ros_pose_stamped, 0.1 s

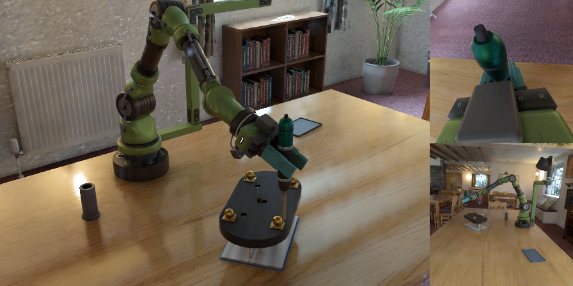R 615 41 248, 87 23 -43, 26 -97 1, 35. Camera 1268 -612 718, -74 52 -42, 58 81 -2
pose: {position: {x: 0.6146, y: 0.0405, z: 0.2480}, orientation: {x: -0.838, y: -0.114, z: -0.529, w: 0.064}}
gripper: {position: 0.0346}

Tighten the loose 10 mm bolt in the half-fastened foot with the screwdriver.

pose: {position: {x: 0.6095, y: 0.0414, z: 0.2476}, orientation: {x: -0.829, y: -0.115, z: -0.545, w: 0.061}}
gripper: {position: 0.0000}
